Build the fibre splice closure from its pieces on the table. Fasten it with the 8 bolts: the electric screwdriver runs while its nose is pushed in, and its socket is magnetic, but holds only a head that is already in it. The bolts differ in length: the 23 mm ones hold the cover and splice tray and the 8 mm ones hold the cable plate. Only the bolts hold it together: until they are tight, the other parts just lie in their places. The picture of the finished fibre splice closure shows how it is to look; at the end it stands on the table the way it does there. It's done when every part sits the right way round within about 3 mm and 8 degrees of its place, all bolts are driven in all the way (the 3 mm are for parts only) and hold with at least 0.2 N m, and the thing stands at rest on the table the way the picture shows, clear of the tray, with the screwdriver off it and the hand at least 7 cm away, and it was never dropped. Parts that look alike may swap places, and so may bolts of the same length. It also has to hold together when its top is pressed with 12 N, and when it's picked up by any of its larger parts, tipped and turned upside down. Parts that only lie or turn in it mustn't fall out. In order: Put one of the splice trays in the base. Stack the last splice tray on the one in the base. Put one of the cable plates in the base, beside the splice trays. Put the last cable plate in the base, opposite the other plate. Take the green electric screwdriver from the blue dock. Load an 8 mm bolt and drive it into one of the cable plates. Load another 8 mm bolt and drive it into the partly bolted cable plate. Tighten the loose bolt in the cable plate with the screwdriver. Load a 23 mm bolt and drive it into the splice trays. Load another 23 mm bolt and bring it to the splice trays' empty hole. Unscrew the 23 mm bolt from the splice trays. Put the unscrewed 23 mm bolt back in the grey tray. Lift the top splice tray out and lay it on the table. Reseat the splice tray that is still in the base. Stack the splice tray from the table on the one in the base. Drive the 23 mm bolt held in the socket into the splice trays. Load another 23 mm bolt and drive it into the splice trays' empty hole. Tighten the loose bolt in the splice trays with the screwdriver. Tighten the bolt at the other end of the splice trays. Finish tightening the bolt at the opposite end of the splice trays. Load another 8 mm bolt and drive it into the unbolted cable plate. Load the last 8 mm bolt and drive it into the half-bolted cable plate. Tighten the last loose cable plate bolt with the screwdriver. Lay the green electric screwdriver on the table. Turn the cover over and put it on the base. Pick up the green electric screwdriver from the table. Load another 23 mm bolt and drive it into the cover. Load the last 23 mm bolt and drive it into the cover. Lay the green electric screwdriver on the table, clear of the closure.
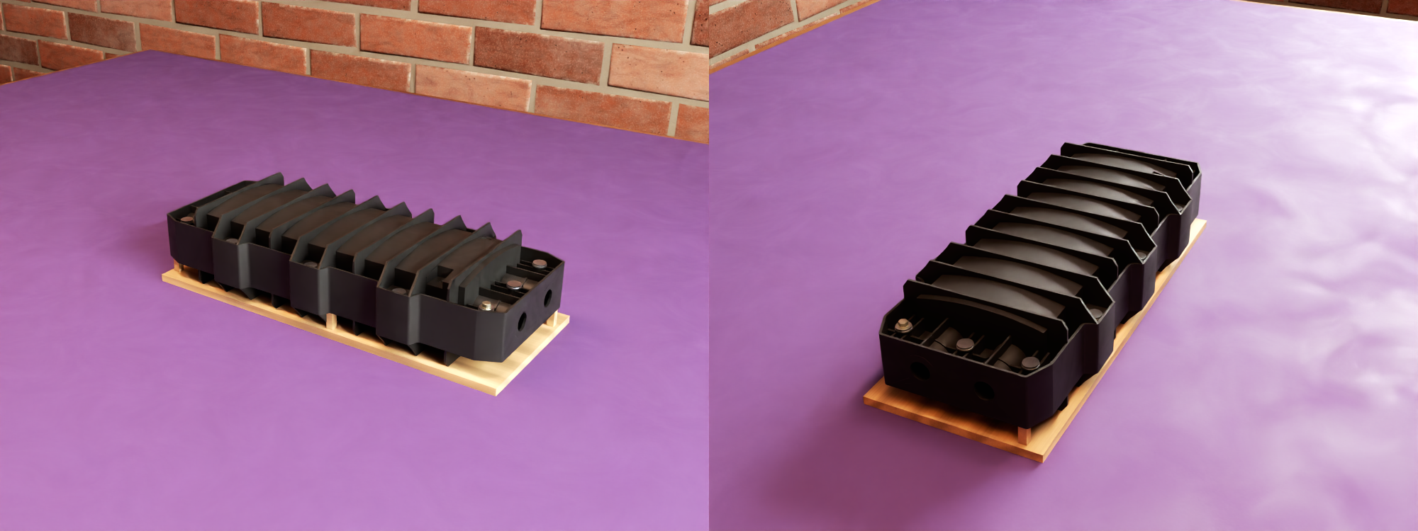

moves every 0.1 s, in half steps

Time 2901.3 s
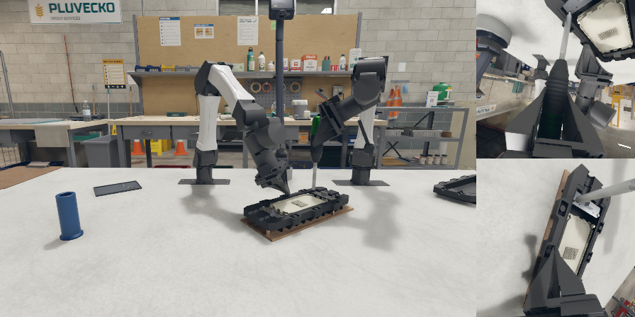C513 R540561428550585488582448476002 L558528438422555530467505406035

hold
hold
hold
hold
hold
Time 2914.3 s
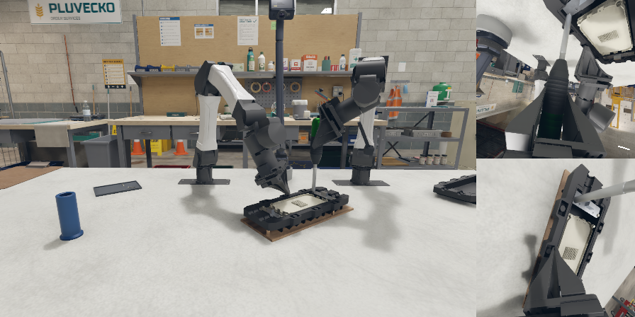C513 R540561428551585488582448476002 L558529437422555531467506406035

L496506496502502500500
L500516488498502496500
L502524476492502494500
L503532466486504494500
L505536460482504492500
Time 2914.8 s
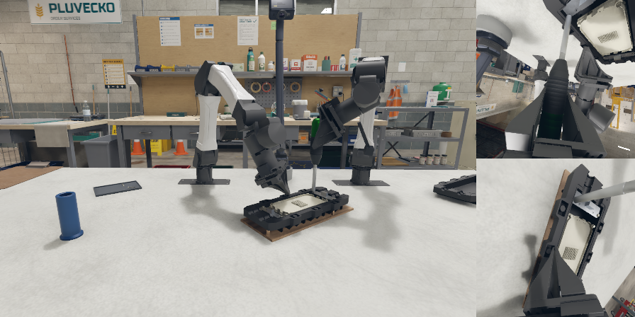C513 R540561428551585488582448476002 L558530437423555531467506406035

L505538456480504492500
L507538458
hold
L507536458480504492500
hold
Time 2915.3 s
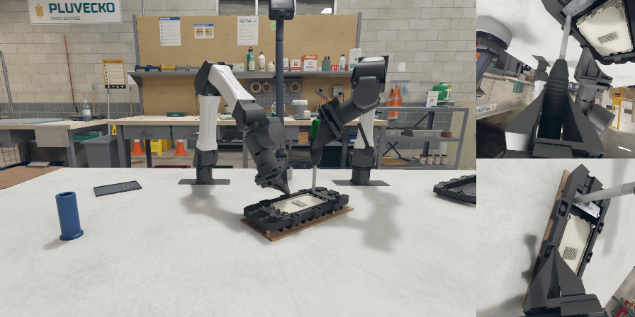C513 R540561428551585488582448476002 L558530436423556531467506406035

hold
L507534464484504492500
L509536470488502490500
L510536480494502488500
L512534490502500486500
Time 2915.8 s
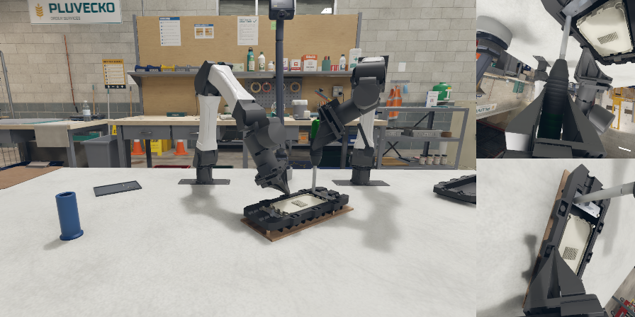C513 R540561428551585488582448476002 L558531436423556531467507406035

L514534494504500486500
hold
L514534494504500486500
hold
hold
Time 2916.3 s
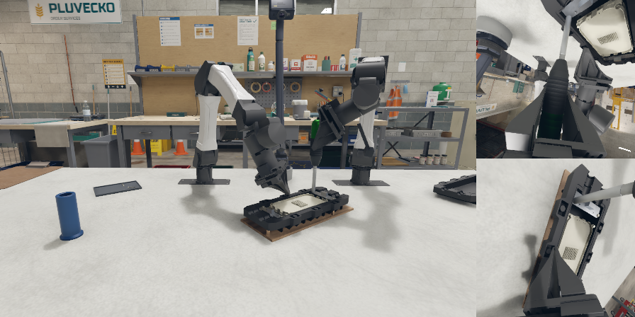C513 R540561428551585488582448476002 L558531436423556531467507406035

hold
L514534494
hold
hold
hold
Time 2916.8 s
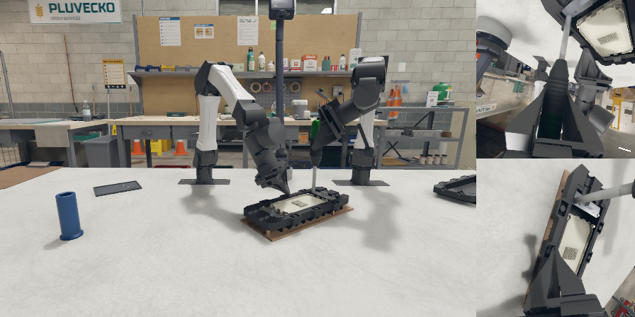C513 R540561428551585488582448476002 L558531436423556532467507406035

hold
hold
hold
hold
hold
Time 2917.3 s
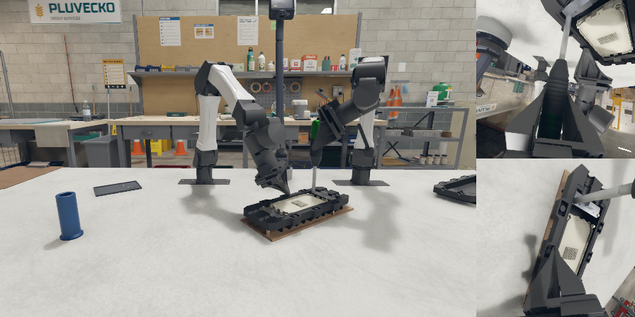C513 R540561428551585488582448476002 L558531436423556532467507406035

hold
hold
hold
hold
hold
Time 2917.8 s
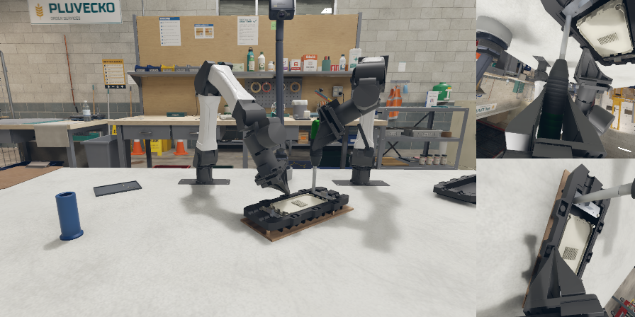C513 R540561428551585488582448476002 L558531436423556532467507406035

hold
hold
hold
hold
hold
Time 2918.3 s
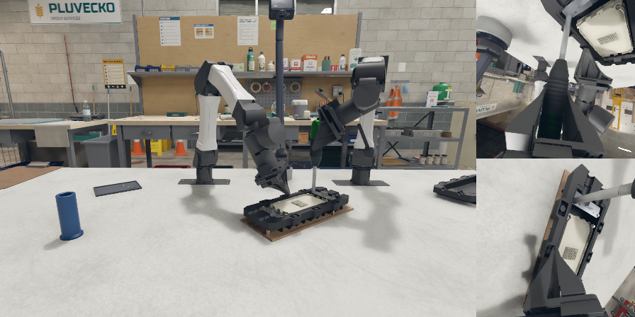C513 R540561428551585488582448476002 L558531436423556532467507406035

hold
hold
L514534494
hold
hold
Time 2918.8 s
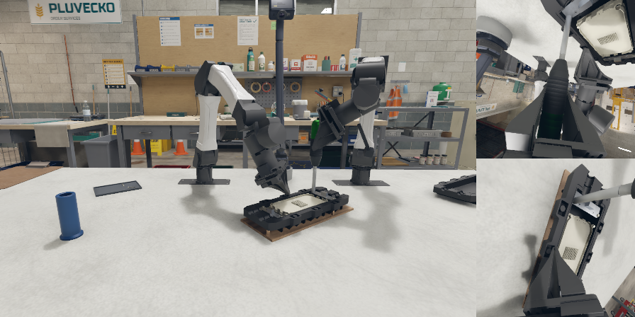C513 R540561428551585488582448476002 L558531436423556532467507406035

hold
L512536496504500486500
hold
hold
L514536494
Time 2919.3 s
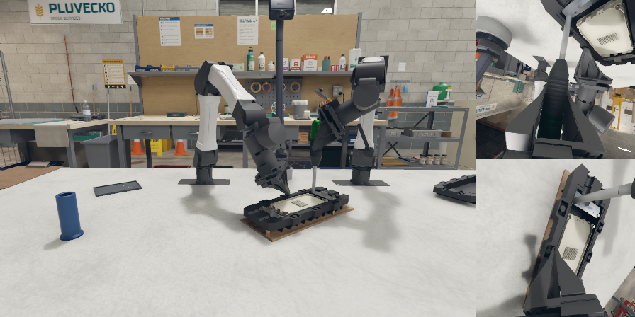C513 R540561428551585488582448476002 L558531437423556532467507406035

hold
hold
hold
hold
hold
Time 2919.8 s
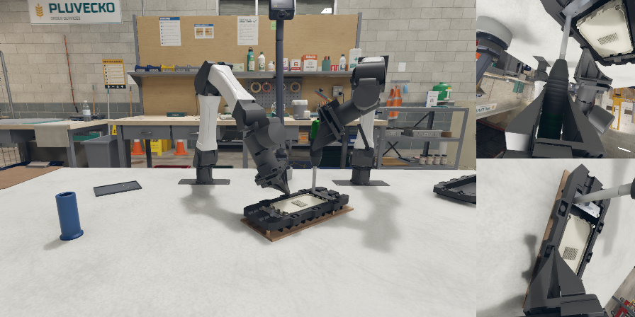C513 R540561428551585488582448476002 L558531436423556532467507406035

L512536494
L512538494
hold
hold
hold
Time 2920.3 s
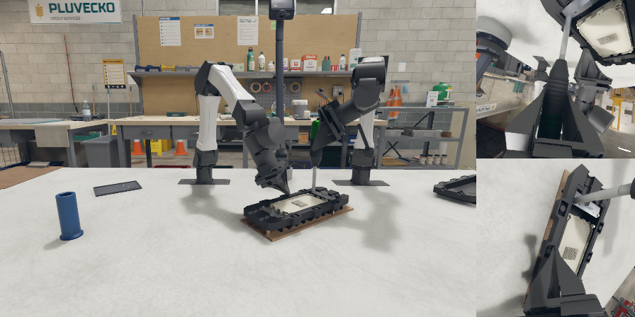C513 R540561428551585488582448476002 L558531436423556532467508406035

hold
L512538494504500484500
hold
hold
L514538494
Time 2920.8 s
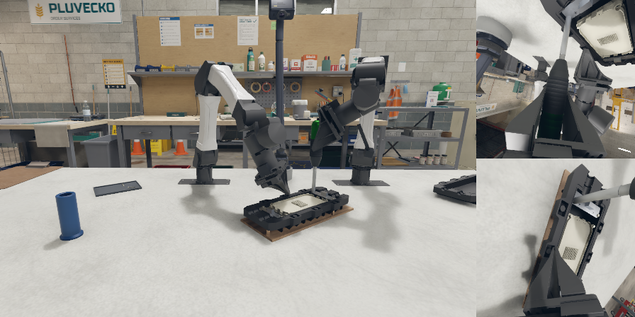C513 R540561428551585488582448476002 L558531437423556532466508406035

hold
hold
hold
hold
hold
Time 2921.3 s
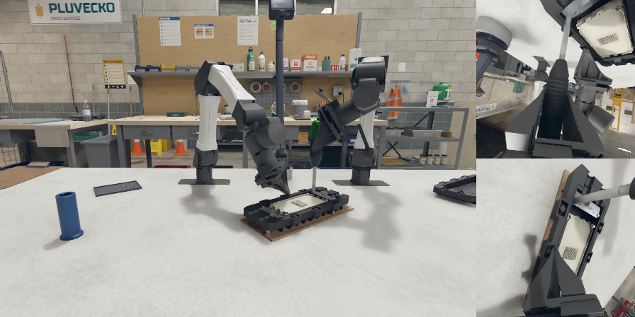C513 R540561428551585488582448476002 L558531436423556532466508406035

hold
hold
hold
hold
hold
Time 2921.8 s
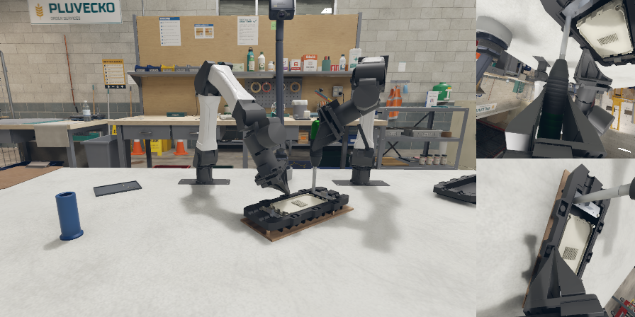C513 R540561428551585488582448476002 L558531436423556532466508406035

hold
hold
hold
hold
hold
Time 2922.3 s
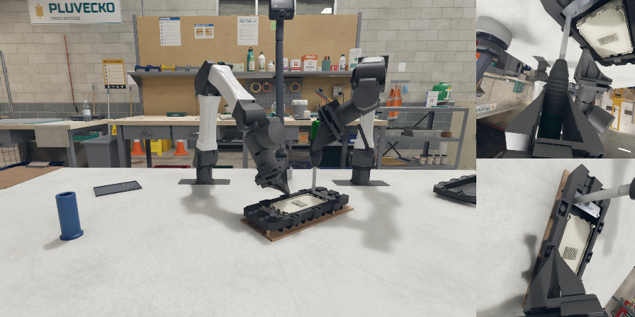C513 R540561428551585488582448476002 L558531436423556532466508406035

hold
hold
hold
hold
hold
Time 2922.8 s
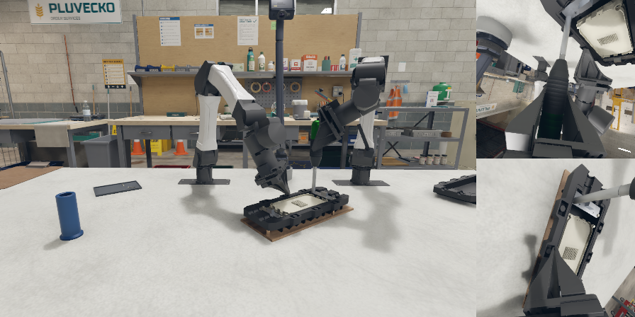C513 R540561428551585488582448476002 L558531436423556532466508406035

hold
hold
hold
hold
hold
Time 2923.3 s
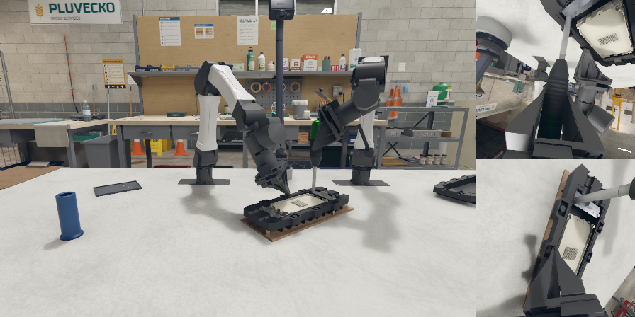C513 R540561428551585488582448476002 L558531436423556532466508406035

hold
hold
hold
hold
hold
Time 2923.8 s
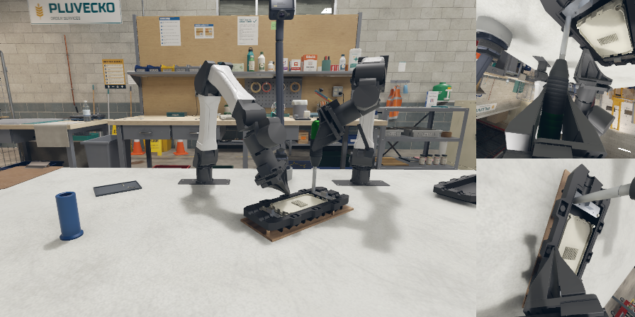C513 R540561428551585488582448476002 L558531436423556532466508406035

L510526494502500490500
L506508496498500496500
L500492498496502502500
L496474502492502508500
L492458506490502512500
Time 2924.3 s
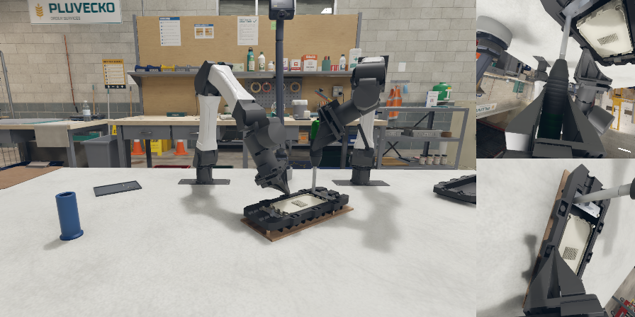C513 R540561428551585488582448476002 L558531437423555532466508406035

L488446508490502518500
L484438508488502522500
L484430508486502526500
L482424510483502528500
L484420510481504528500
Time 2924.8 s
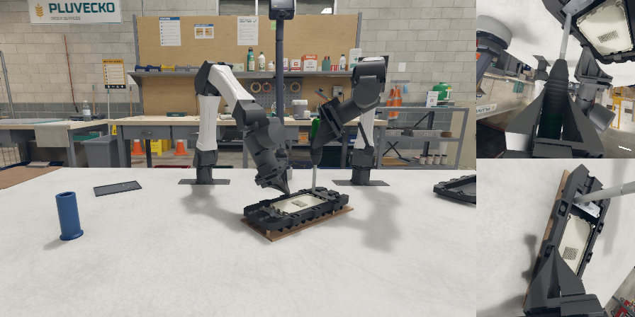C513 R540561428551585488582448476002 L558529437423555531466506406035

L486426510482504526500
L488438506482502520500
L492442506482502518500
L494444506482502516500
L494448506
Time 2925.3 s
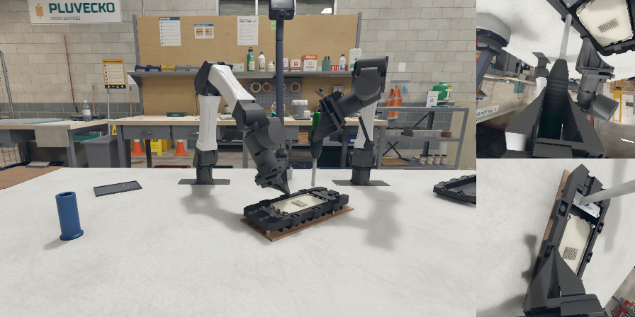C513 R540561428551585488582448476002 L558525438420554528466499406035

hold
L492458502
hold
hold
hold
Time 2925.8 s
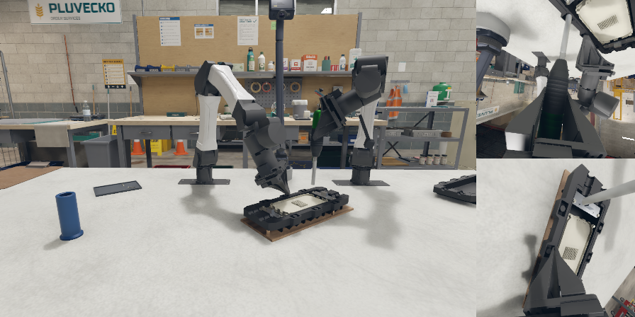C513 R540561428551585488582448476002 L558524439420553528466498406035

hold
hold
hold
hold
hold
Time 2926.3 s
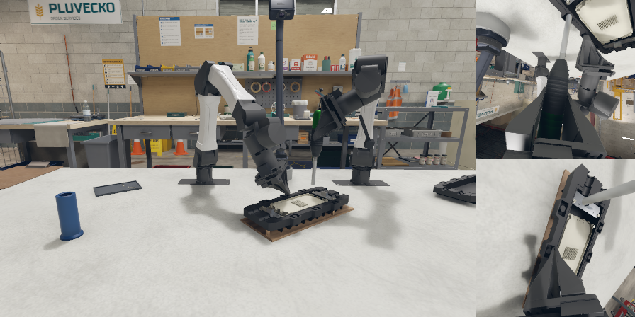C513 R540561428551585488582448476002 L558524439420553528466498406035

hold
hold
hold
hold
hold
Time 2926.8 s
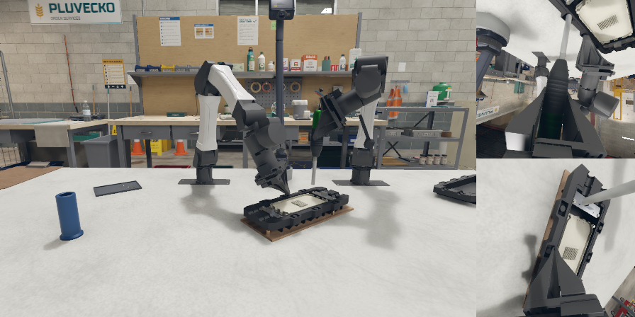C513 R540561428551585488582448476002 L558524439420553528466498406035

hold
hold
hold
hold
hold
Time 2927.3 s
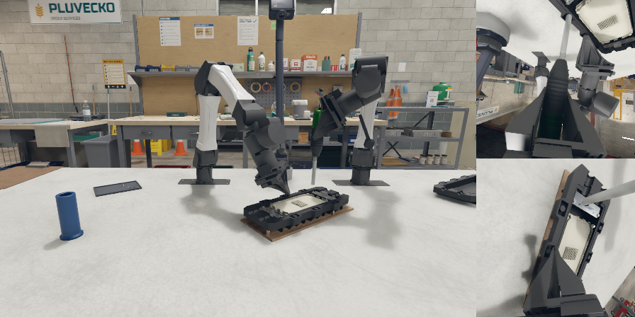C513 R540561428551585488582448476002 L558524439420553528466498406035

hold
hold
hold
hold
hold
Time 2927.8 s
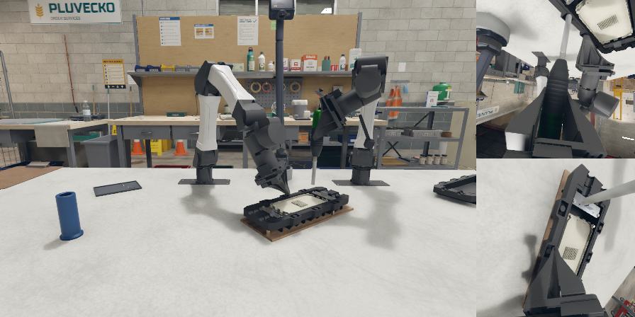C513 R540561428551585488582448476002 L558524439420553528466498406035

hold
hold
hold
hold
hold
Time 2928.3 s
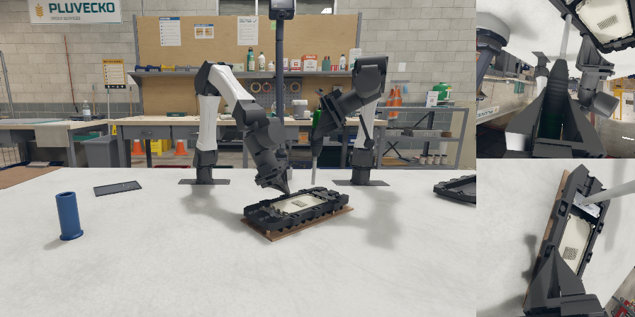C513 R540561428551585488582448476002 L558524439420553528466498406035

hold
hold
hold
hold
hold
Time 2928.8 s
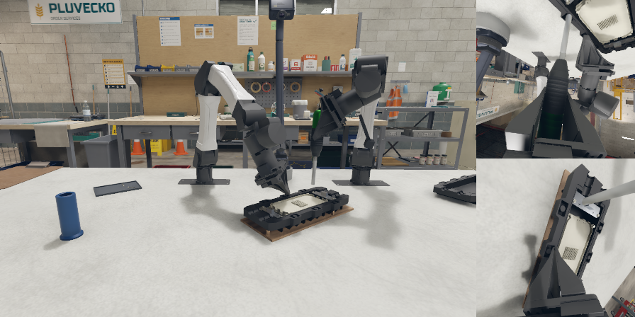C513 R540561428551585488582448476002 L558524439420553528466498406035

hold
hold
hold
hold
hold
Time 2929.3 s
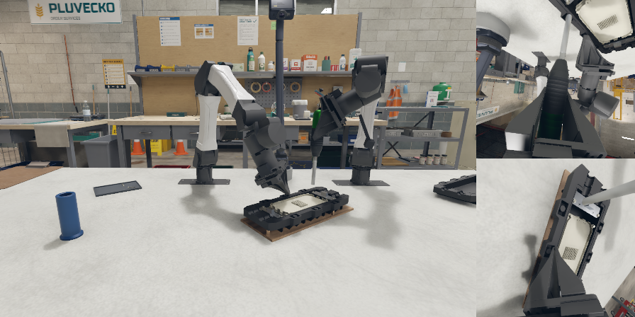C513 R540561428551585488582448476002 L558524439420553528466498406035

hold
hold
hold
hold
hold
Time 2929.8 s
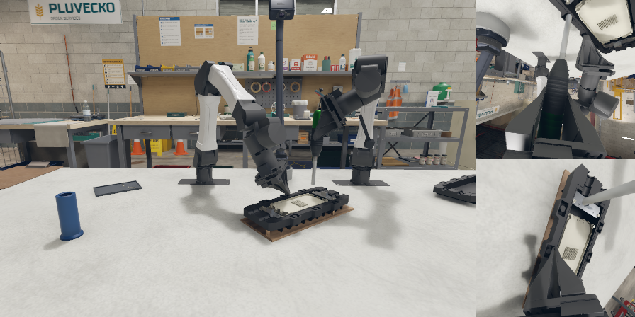C513 R540561428551585488582448476002 L558524439420553528466498406035

hold
hold
hold
hold
hold
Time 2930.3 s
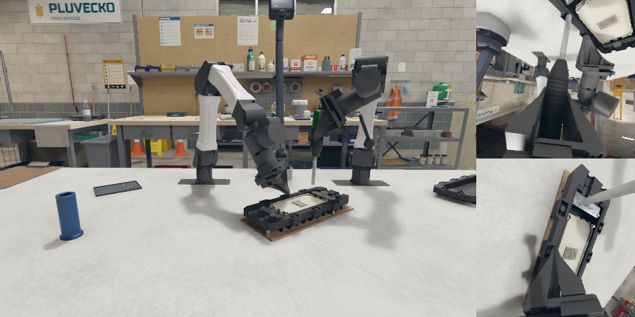C513 R540561428551585488582448476002 L558524439420553528466498406035

hold
hold
hold
hold
hold
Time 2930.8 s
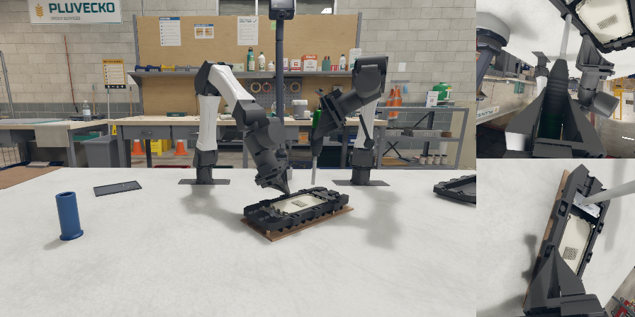C513 R540561428551585488582448476002 L558524439420553527466498406035

hold
hold
hold
hold
hold
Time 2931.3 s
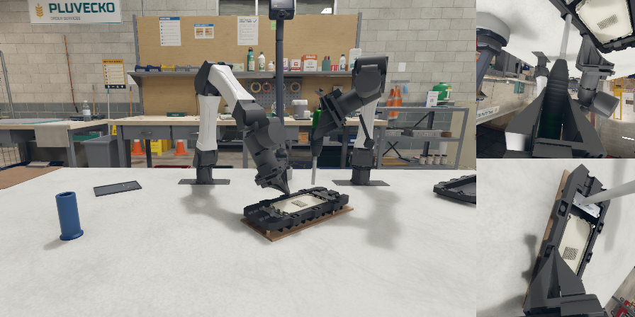C513 R540561428551585488582448476002 L558524439420553527466498406035

hold
hold
hold
hold
hold
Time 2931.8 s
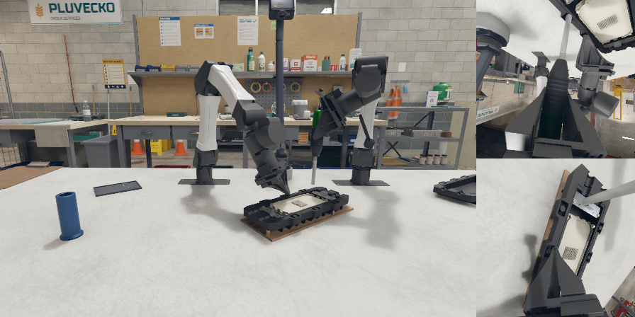C513 R540561428551585488582448476002 L558524439420553527466498406035

hold
hold
hold
hold
hold
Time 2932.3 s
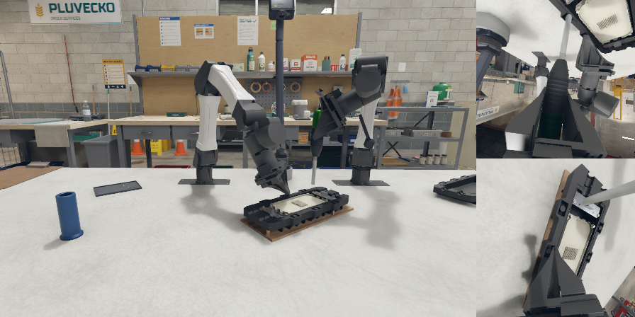C513 R540561428551585488582448476002 L558524439420553527466498406035

hold
hold
hold
hold
hold
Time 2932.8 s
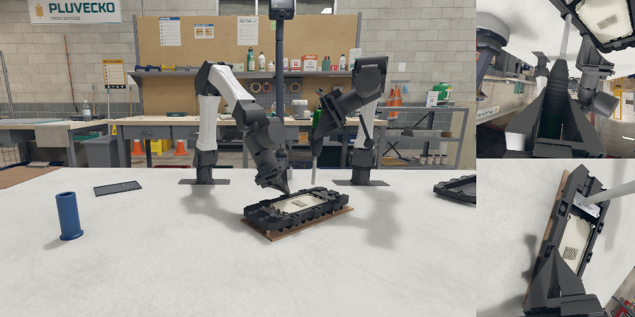C513 R540561428551585488582448476002 L558524439420553527466498406035

hold
hold
hold
hold
hold
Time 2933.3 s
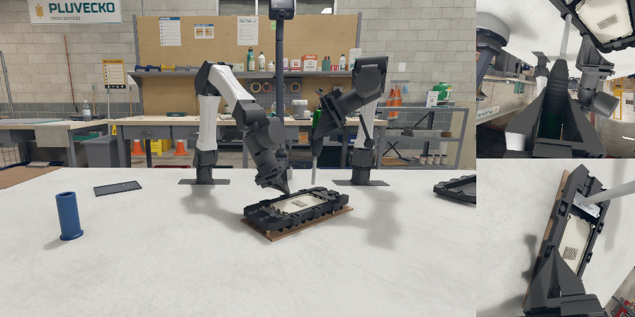C513 R540561428551585488582448476002 L558524439420553527466498406035

hold
hold
R474544518508502518500 L494464500492502510500
R480510514508500510500 L498468496498502508500
R486482512506498504500 L504468484502498504500
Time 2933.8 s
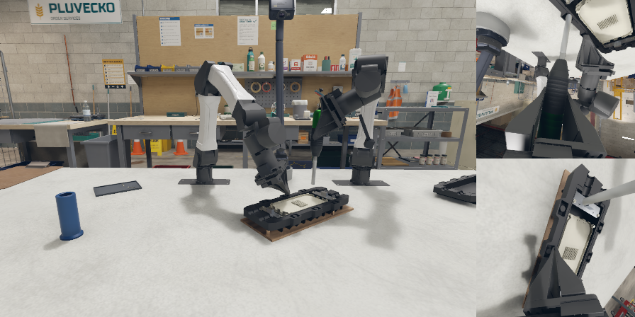C513 R540561428551585488582448476002 L559524439420554527466498406035

R492458510504494500500 L513464468504494504500
R498448504502486500500 L523468440504486504500
R510448488500478502500 L535474419502480504500
R527452460494466500500 L540490413500478504500
R541470435490456500500 L536508417496480506500
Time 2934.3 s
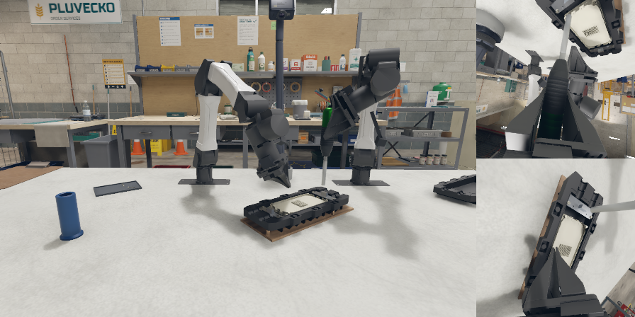C513 R541553425551585489583448482002 L564522429419555522476503403035

R551500419488450502500 L525516436490486508500
R556524413488448502500 L513506462484492510500
R553536419488452500500 L500498482480498512500
R547542431488462500500 L494496496484500510500
R533548455492474498500 L492486502486502510500
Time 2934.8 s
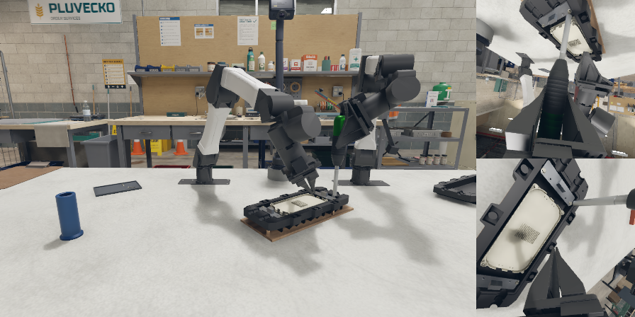C513 R553554407555583492584446509002 L568528423418555516483503402035

R518556476 L492476502
R510554490500492500500
R508546490500498500500
R508536488
R506534492
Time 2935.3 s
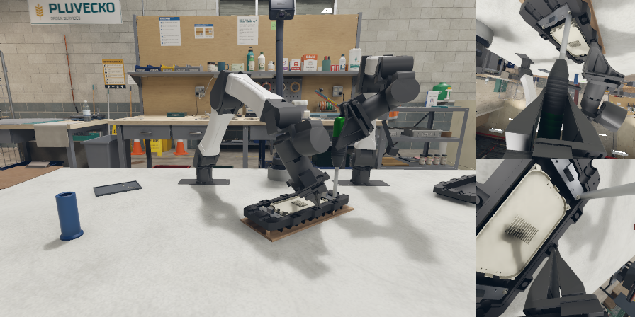C513 R555560404554584493584447513002 L568528423418555516483502402035

R504536496502500500500
R500538502
hold
R498538504
R496544506506500506500
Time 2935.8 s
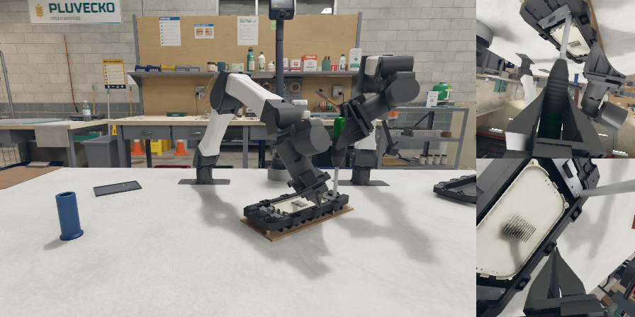C513 R555560403555583492583446514002 L568528423418555516483502402035

R490556508508500510500
R482566512508502514500
R474578514510502518500
R472582515512502520500
R472582515
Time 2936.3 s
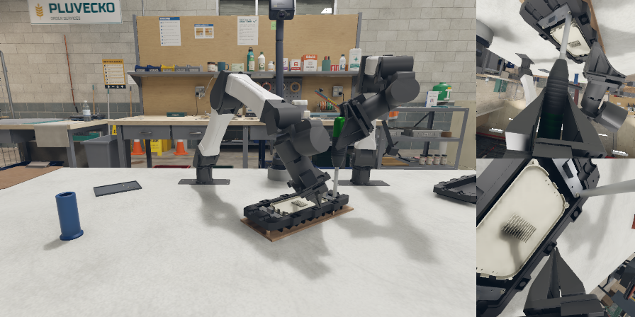C513 R555561404555583493583446514002 L568528423418555516483502402035

R472582517
hold
hold
hold
hold
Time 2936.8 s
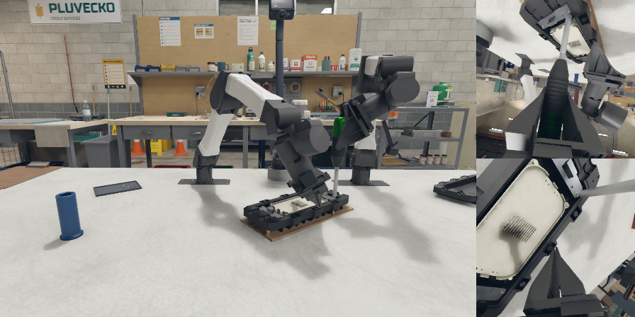C513 R555561404555583493583446514002 L568528423418555516483502402035

hold
hold
hold
hold
hold
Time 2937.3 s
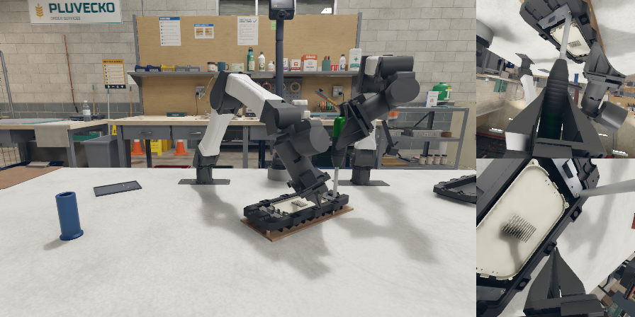C513 R555561404555583493583446514002 L568528423418555516483502402035

hold
hold
hold
hold
hold
